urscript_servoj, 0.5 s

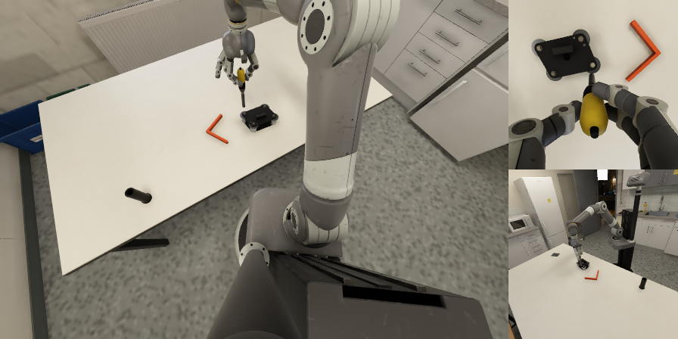R joints -11 32 21 79 -35 84 -97, 614 271 246, 0 2 -100, -26 96 2, 21, tips 0 -24 175, 30 7 177, 0 21 177, -30 94 177. Torso joints 674. Base. Head 5 68. Camera -3 162 757, 37 3 -93, 9 -100 0
servoj([-0.1969, 0.5531, 0.3717, 1.3748, -0.6051, 1.4677, -1.6867])
rq_move(220)
set_thumb([0.000, -0.024, 0.175])
set_index([0.030, 0.007, 0.177])
set_middle([0.000, 0.021, 0.177])
set_ring([-0.030, 0.094, 0.177])
set_torso([0.674])
set_base([0.000, 0.000, 0.0000])
set_head([0.0867, 1.1880])

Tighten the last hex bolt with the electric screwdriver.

servoj([-0.1789, 0.4967, 0.3846, 1.4868, -0.5651, 1.3960, -1.6519])
rq_move(245)
set_thumb([0.000, -0.007, 0.168])
set_index([0.030, -0.006, 0.171])
set_middle([0.000, 0.004, 0.171])
set_ring([-0.030, 0.095, 0.176])
set_base([0.000, 0.000, -0.0001])
